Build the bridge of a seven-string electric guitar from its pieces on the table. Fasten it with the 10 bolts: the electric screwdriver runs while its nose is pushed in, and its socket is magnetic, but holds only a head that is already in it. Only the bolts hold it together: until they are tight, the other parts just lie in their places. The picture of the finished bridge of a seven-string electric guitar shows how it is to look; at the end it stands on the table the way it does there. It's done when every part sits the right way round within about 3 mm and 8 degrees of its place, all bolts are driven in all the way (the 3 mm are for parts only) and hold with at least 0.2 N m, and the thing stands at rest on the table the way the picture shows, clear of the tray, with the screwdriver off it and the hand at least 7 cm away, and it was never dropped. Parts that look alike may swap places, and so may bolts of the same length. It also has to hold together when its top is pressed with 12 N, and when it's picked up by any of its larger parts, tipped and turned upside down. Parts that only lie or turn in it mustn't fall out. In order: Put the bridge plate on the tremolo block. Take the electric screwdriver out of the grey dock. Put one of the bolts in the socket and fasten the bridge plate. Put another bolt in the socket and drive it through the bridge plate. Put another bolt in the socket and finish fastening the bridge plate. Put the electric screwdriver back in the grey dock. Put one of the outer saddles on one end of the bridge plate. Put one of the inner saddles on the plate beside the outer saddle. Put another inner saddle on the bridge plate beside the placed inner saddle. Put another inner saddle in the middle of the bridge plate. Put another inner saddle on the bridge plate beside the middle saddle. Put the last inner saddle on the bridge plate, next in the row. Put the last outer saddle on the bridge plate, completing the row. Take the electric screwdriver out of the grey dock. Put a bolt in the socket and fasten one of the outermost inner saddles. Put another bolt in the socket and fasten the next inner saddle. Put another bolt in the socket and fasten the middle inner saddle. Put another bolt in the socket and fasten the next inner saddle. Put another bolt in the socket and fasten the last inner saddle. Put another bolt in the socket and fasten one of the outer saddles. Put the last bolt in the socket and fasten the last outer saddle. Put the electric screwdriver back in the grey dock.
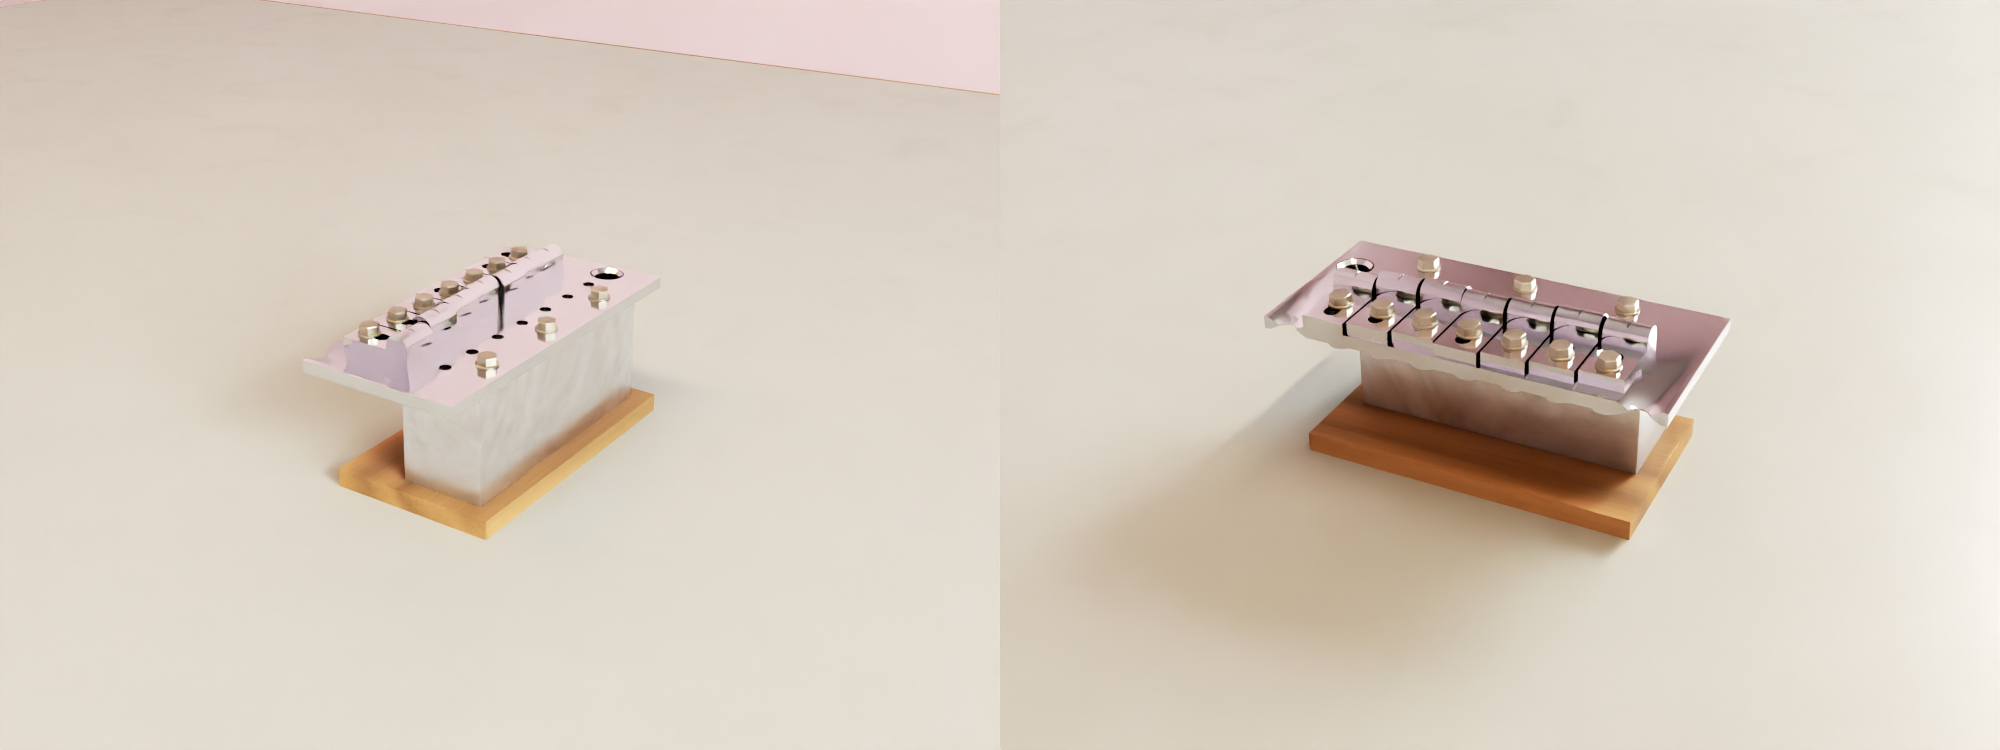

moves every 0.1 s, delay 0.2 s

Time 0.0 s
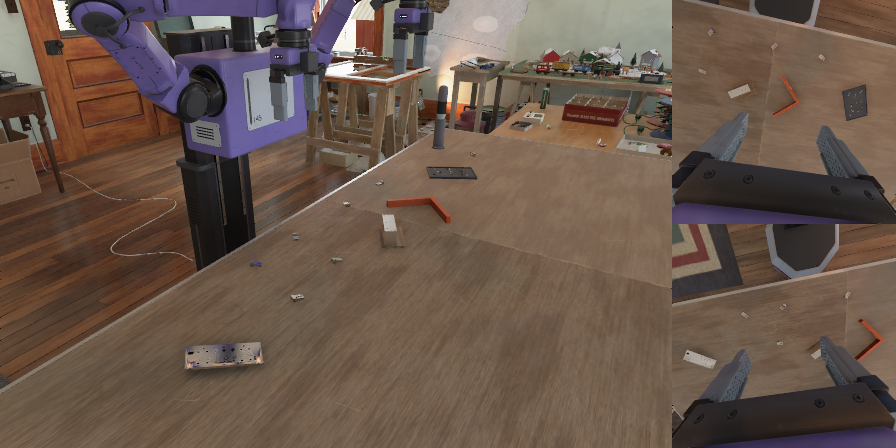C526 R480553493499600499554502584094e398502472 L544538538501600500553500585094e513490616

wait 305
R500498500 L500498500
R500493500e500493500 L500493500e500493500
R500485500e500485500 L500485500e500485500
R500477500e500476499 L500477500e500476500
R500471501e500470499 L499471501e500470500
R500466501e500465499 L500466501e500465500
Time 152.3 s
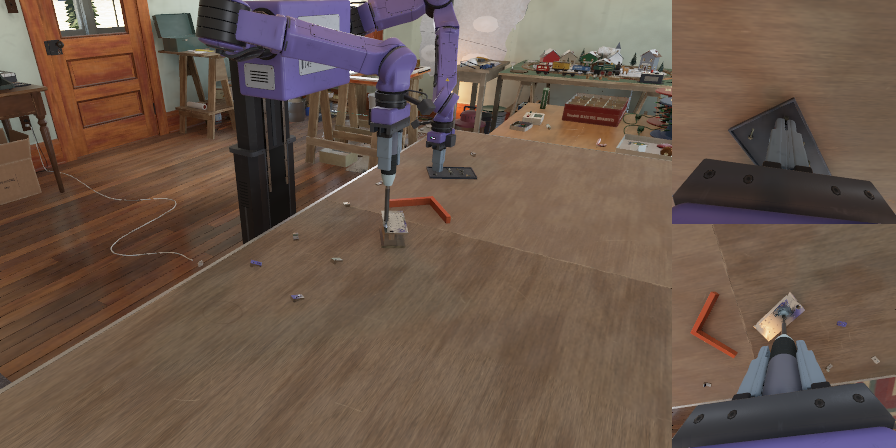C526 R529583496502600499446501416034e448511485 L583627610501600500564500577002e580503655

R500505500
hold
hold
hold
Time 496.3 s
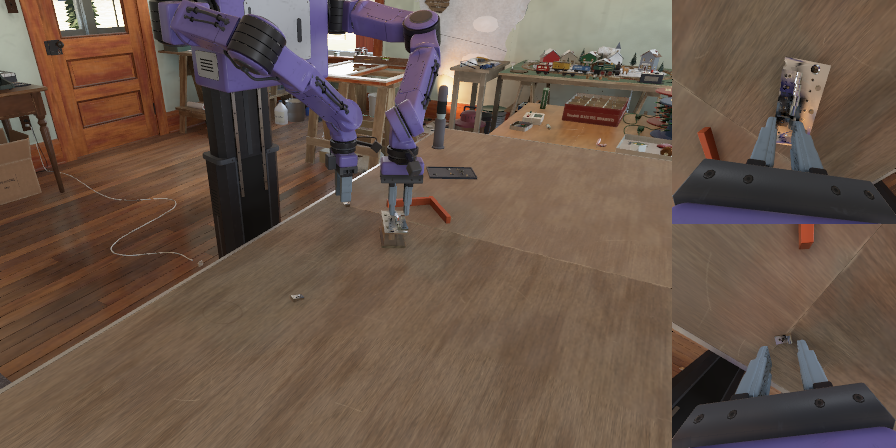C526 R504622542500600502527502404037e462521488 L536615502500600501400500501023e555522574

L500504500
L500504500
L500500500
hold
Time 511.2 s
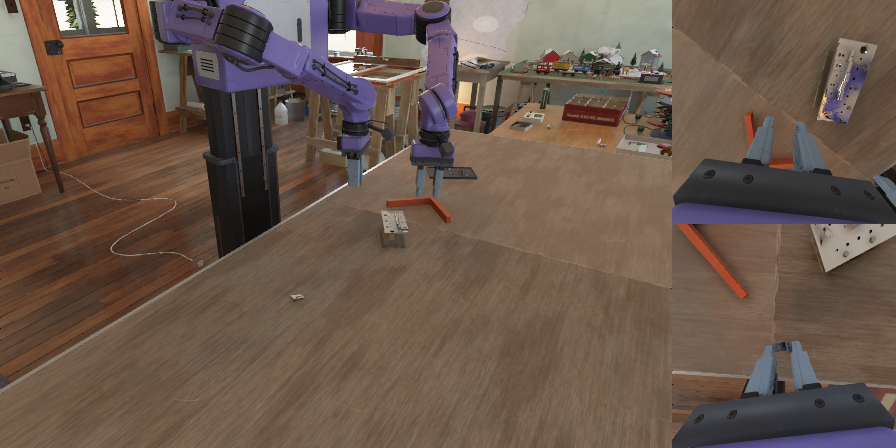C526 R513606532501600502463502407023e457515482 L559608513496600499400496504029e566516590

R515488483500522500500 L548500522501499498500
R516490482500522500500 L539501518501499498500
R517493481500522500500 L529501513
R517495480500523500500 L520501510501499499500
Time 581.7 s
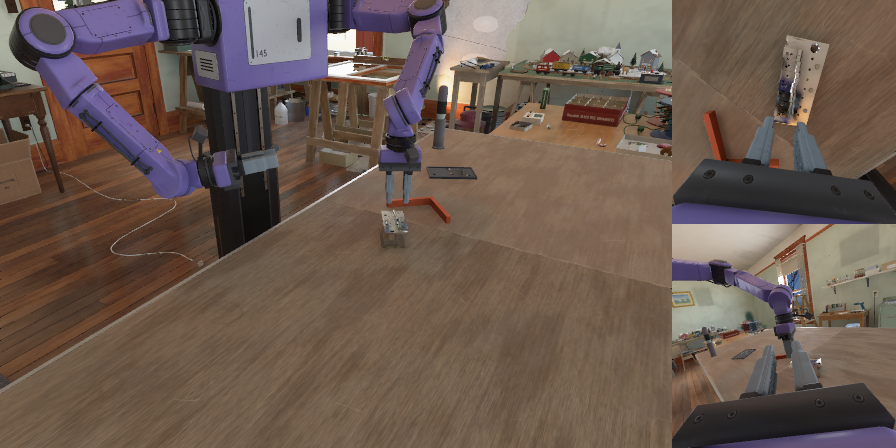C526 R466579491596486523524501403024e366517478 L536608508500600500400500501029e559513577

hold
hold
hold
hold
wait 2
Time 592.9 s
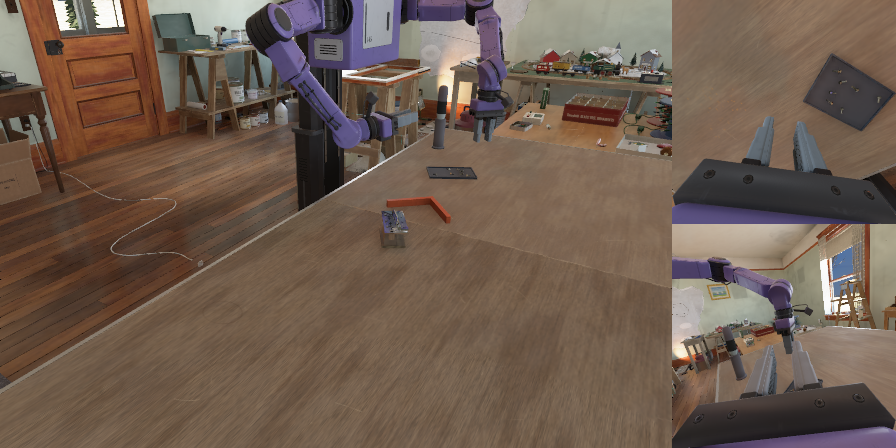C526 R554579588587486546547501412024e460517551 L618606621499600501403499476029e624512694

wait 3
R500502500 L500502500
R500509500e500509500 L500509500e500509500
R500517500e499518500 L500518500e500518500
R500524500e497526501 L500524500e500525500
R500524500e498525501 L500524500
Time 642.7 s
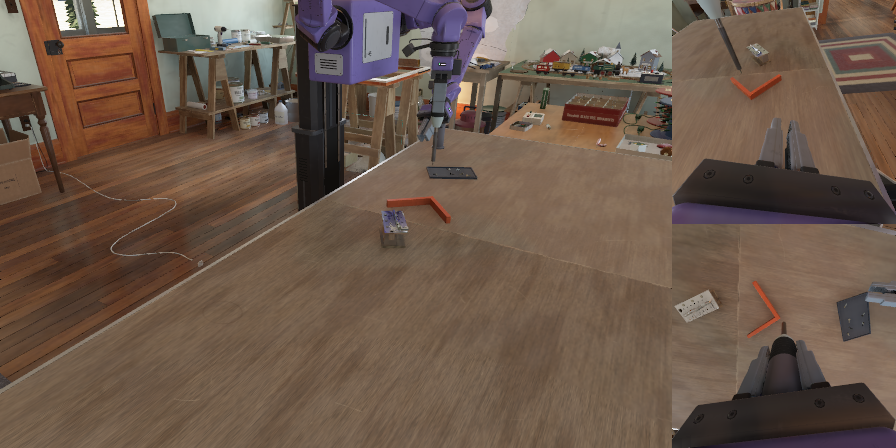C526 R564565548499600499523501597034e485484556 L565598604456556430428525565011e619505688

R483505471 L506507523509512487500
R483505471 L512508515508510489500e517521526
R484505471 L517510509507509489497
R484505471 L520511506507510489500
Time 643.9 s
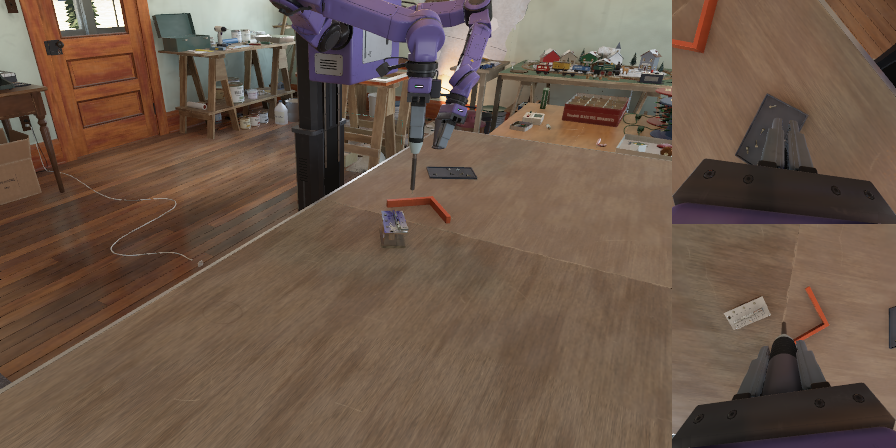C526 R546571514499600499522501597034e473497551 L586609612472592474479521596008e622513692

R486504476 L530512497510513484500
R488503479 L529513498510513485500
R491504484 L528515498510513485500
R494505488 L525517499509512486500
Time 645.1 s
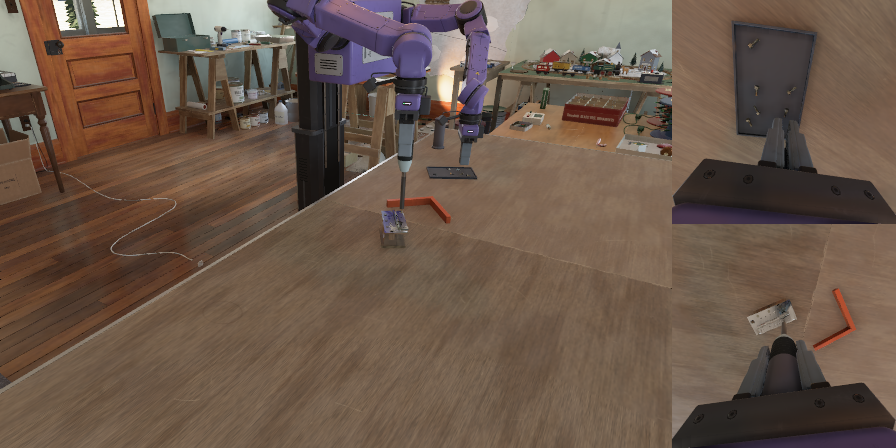C526 R539577502499600499523502597034e474501550 L604621610501600500512500599008e613518676

hold
hold
L500500501
hold
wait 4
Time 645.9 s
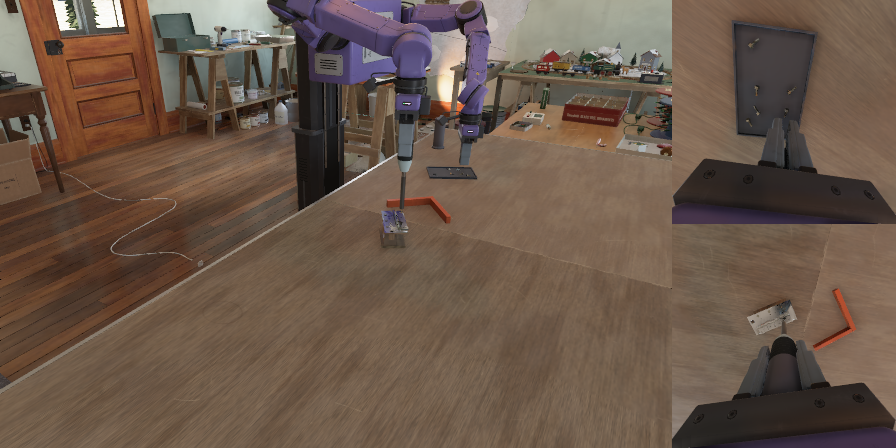C526 R539577502499600499523501597034e474501550 L604621610501600500512500599008e613518676

hold
hold
hold
hold
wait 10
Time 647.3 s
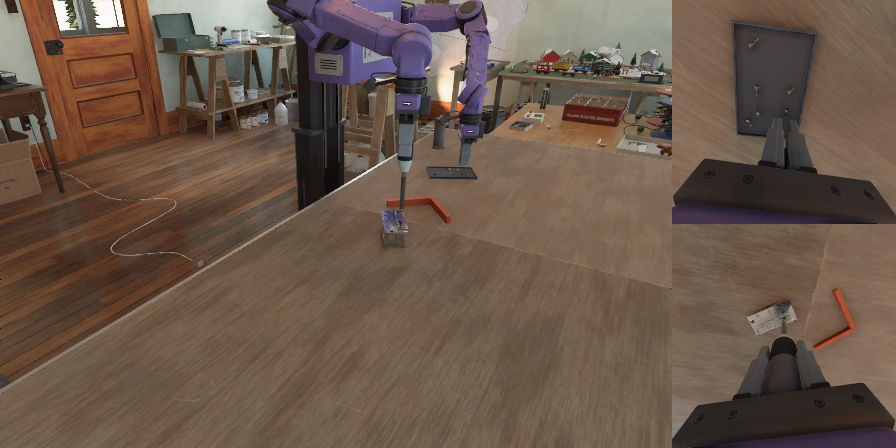C526 R539577502499600499523502597034e474501550 L604621610501600500512500599008e613518676

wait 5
L500500500500501500500
L499502500
L498504500500502500500
L498505500500502500500e500507500
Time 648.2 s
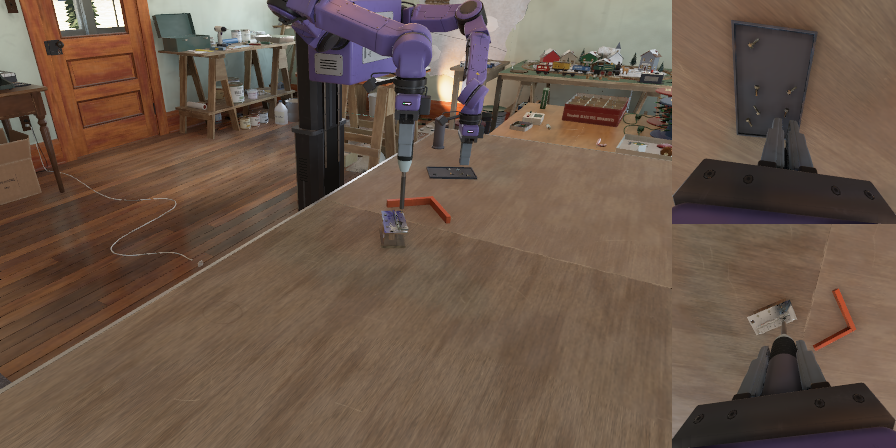C526 R539577502499600499523502597034e474501550 L604621610500600500512500599008e613518676

Re500500500 L499505500500502500500
L499505500500502500500
L499505499
L499507500
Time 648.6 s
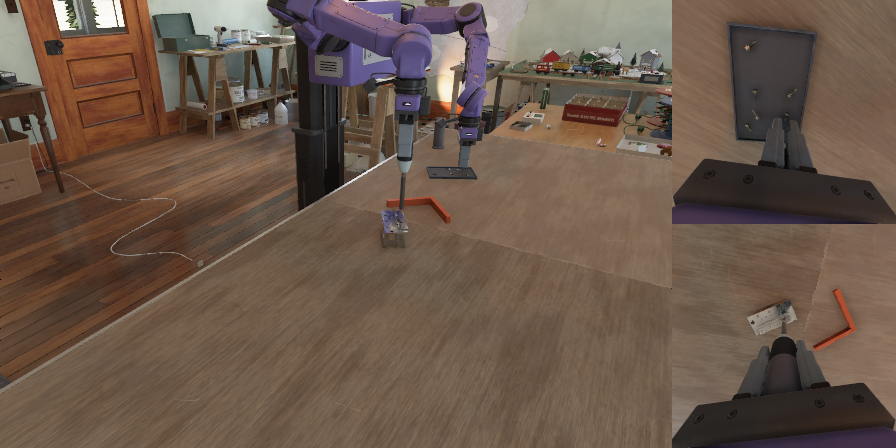C526 R539576501499600499523502597034e474501550 L603623610500600501515499599008e613519675

L500506500499501500500
L500505501
L500504501
L500504501500500500500e501506501
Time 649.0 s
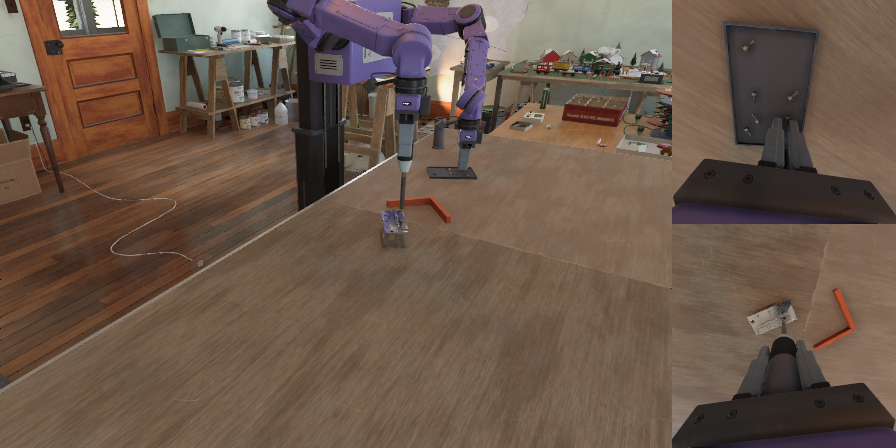C526 R539577501499600499523501597034e474501550 L603625610500600500516500599008e612521675

L500503500
L500503500
L500502500
L499503501
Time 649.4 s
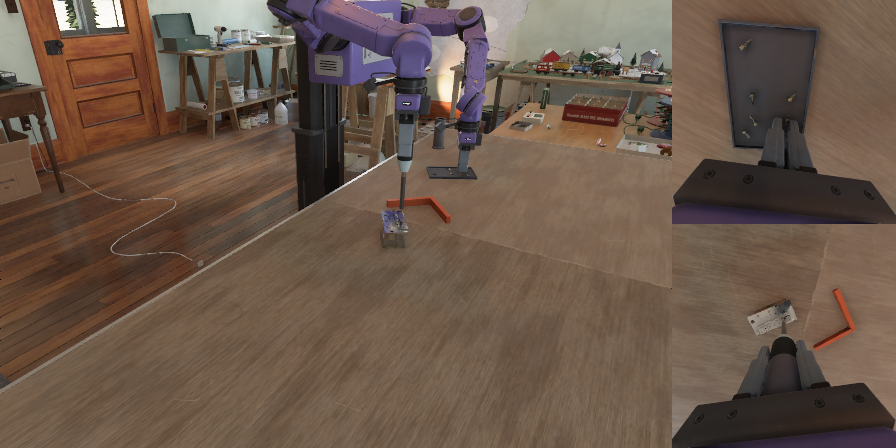C526 R539577502499600499523502597034e474502550 L603627610500600500516500599008e612523675

L500500501
hold
hold
hold
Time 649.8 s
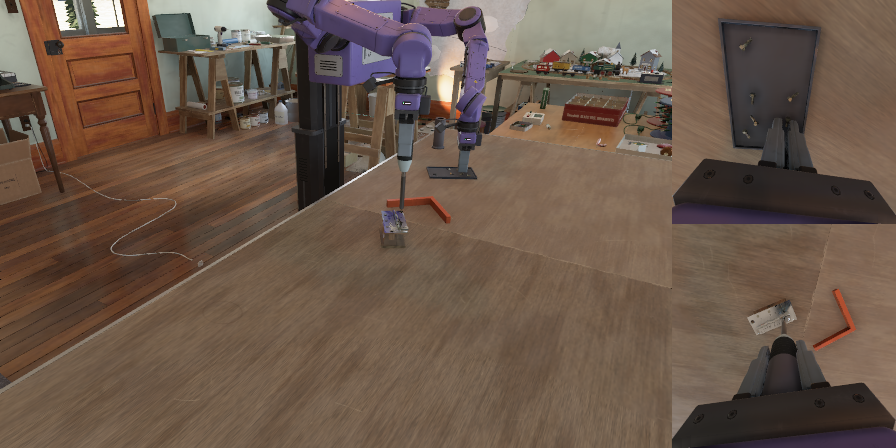C526 R539577502499600499523502597034e474502550 L603627610501600500516500599008e612523675

hold
hold
L500500500500500500492
hold
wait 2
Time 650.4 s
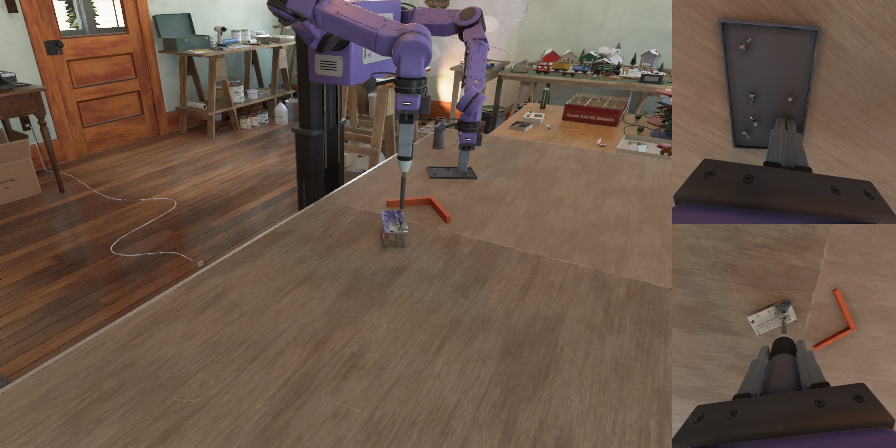C526 R539577502499600499523502597034e474502550 L603627610500600500516500599001e612523675

hold
hold
hold
hold
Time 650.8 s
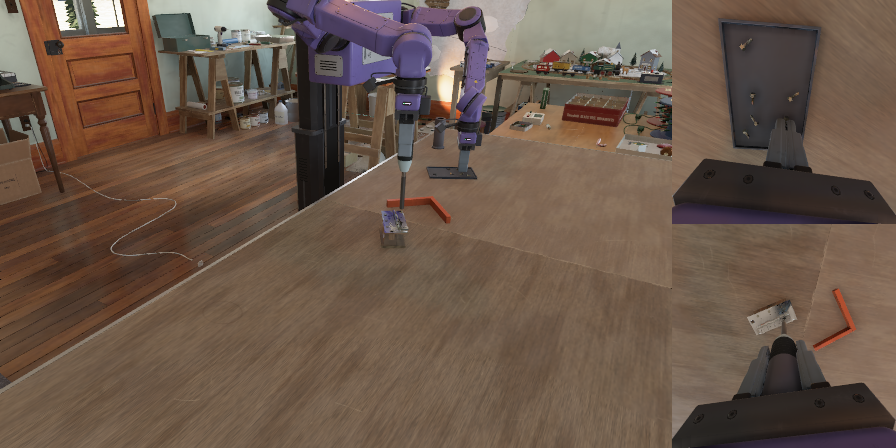C526 R539577502499600499523502597034e474502550 L603627610501600500516500599001e612523675

hold
hold
hold
hold
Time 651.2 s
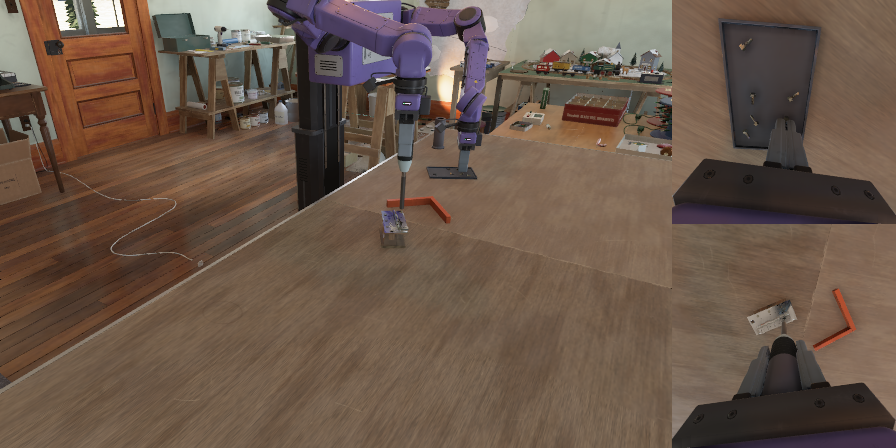C526 R539577502499600499523502597034e474502550 L603627610501600500516500599001e612523675

hold
hold
hold
hold
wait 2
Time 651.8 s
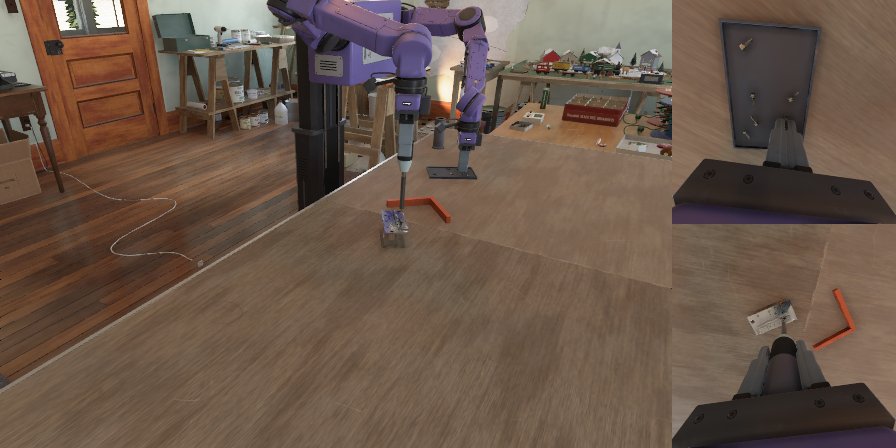C526 R539577502499600499523502597034e474502550 L603627609501600500516500599002e612523675

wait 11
R499499501
R499501501
R499502501
R499502501
R499501501
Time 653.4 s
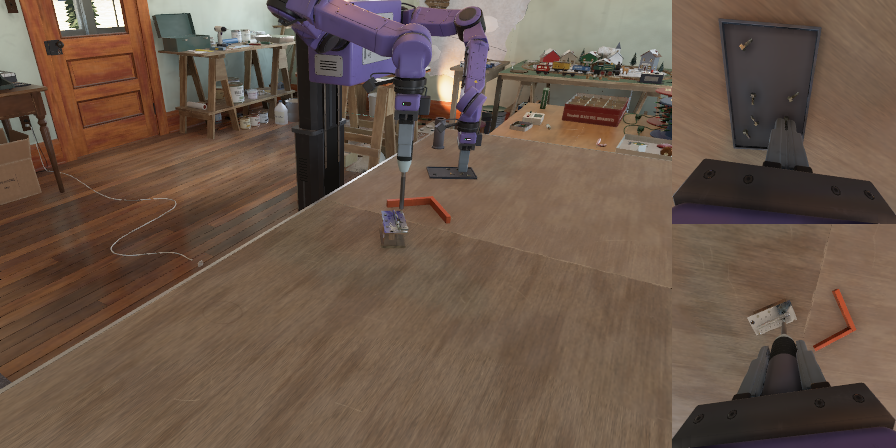C526 R539577502499600499523502597034e473502550 L603627610500600500516500599002e612523675

hold
R500500501
R500501501
hold
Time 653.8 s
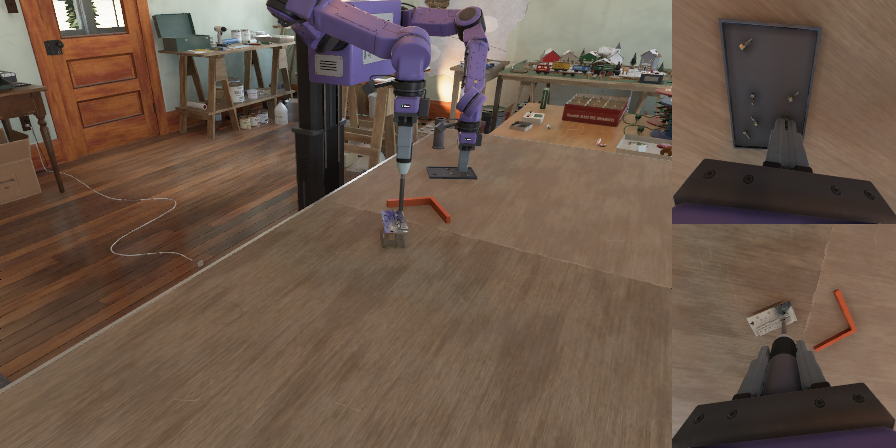C526 R538578502499600499523502597034e473502550 L603627610501600500516500599002e612523675

R500501500
R501501500
R501501500
hold
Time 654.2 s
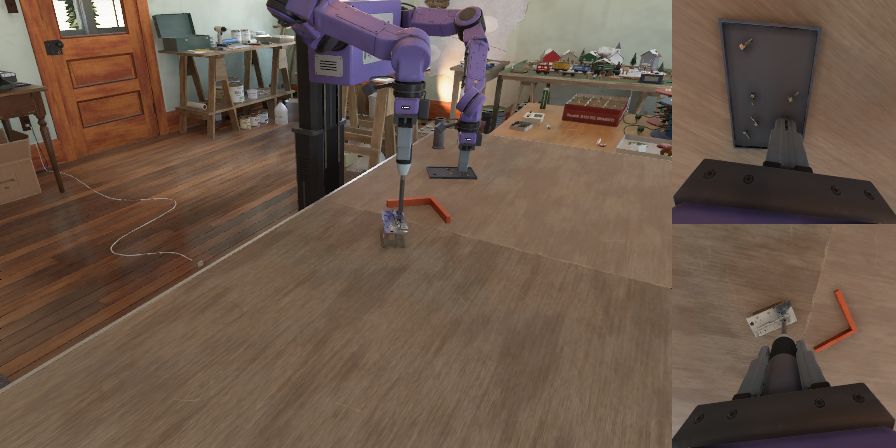C526 R538579502499600499523501597034e474502550 L603627610500600500516500599002e612523675

R500500501
hold
R500500501
R500500501
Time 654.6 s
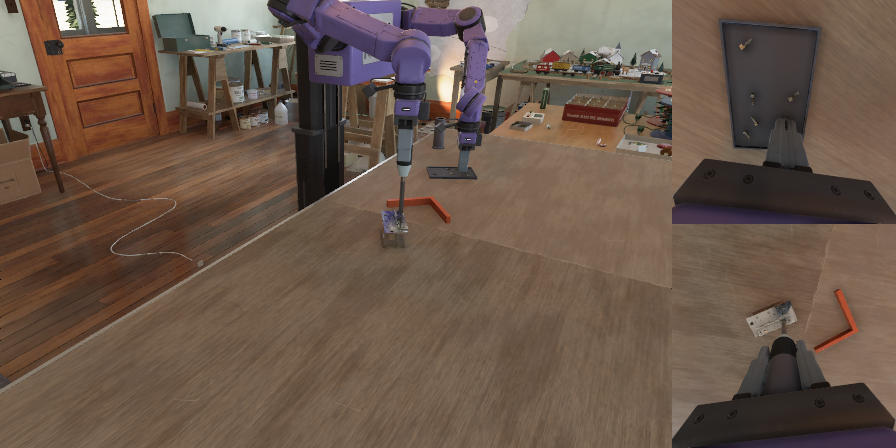C526 R539580502499600499523502597034e474503550 L603627610500600500516500599002e612523675

R500501501
hold
R500499500
hold
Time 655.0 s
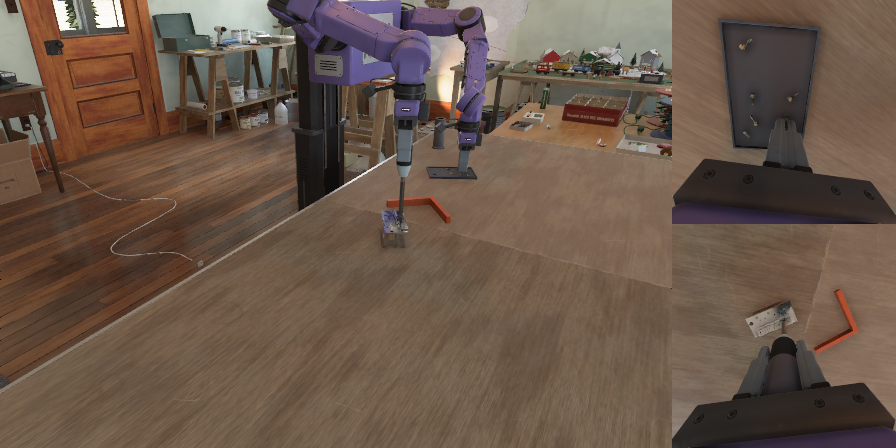C526 R539580502499600498523502597034e474502550 L603627610500600500516500599002e612523675

hold
hold
hold
hold
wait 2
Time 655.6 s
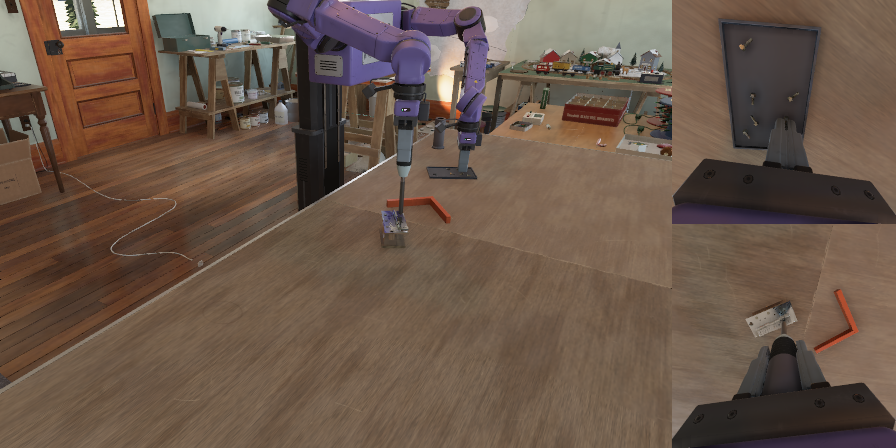C526 R539580502499600499523501597034e474502550 L603627610501600500516500599002e612523675

hold
hold
R500501501
R500504501
R500507501
R500508500
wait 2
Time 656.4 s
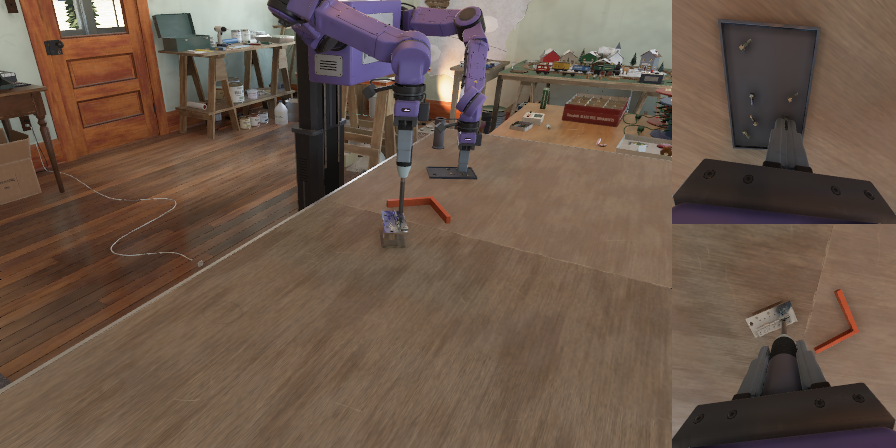C526 R539580502499600498523502597034e474503550 L603627610500600500516500599002e612523675

R500505500
R500506500
hold
hold
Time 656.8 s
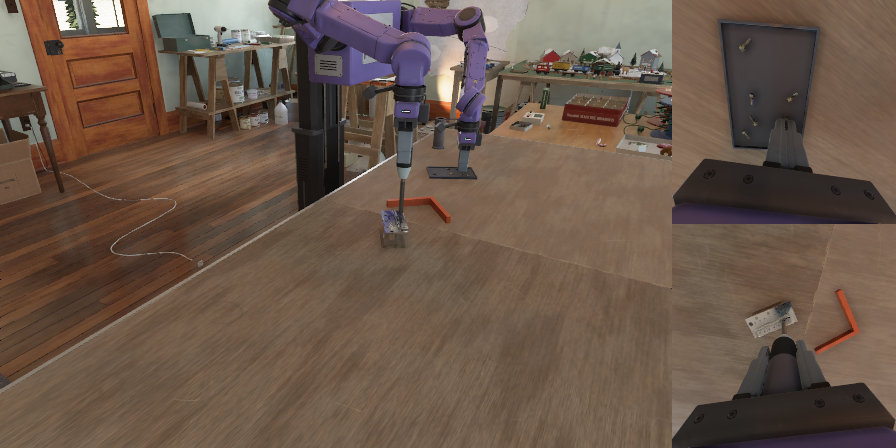C526 R539581502499600498522502597034e475503549 L603627610500600500516500599002e612523675

hold
R500506500
hold
R500506500
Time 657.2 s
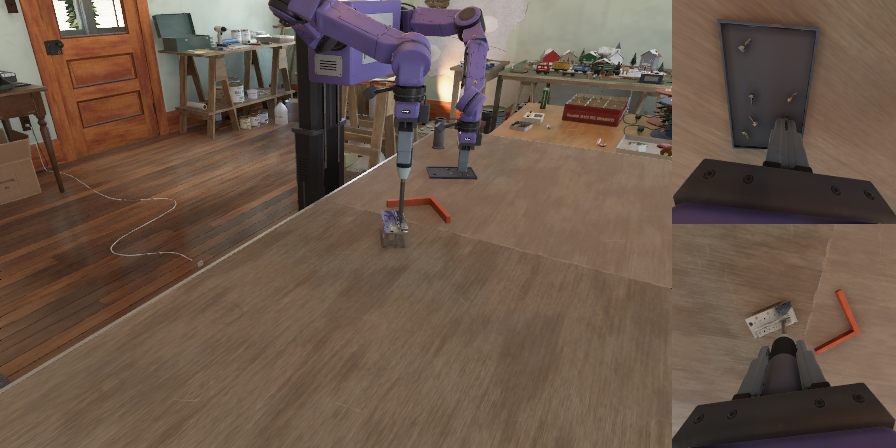C526 R539581502498600498522502597034e475503549 L603627610500600500516500599002e612523675

hold
hold
hold
hold
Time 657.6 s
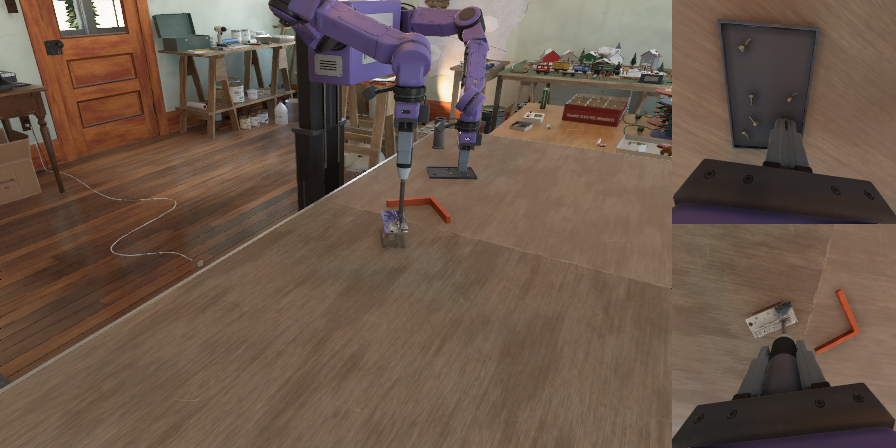C526 R539581502498600498522502597034e475503549 L603627610501600500516500599002e612523675

Re523469508
hold
R499506500
R500507499
